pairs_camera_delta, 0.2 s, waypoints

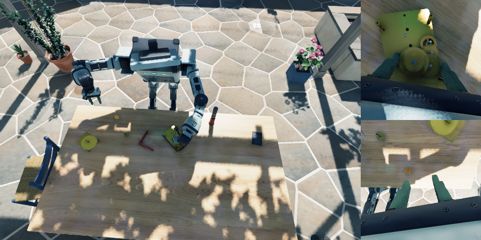R -610 -127 1401, -1 61 79, -98 14 -11, 47. L -10 139 1498, -15 3 99, 95 -26 16, 87. Base. Camera 2187, 0 -50 -86

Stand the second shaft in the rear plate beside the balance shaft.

R: position x=+0 y=+0 z=+0 | L: position x=+0 y=+0 z=+1 rotation rx=+0.0 ry=-0.1 rz=+0.0 grip=+15
